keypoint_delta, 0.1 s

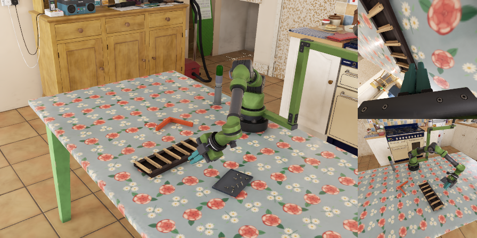R 68 738 1191, -55 75 36, 43 63 -65, 6. Camera 814, 1 43 90, 100 -2 0

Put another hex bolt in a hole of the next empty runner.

R491506502488487499487483516
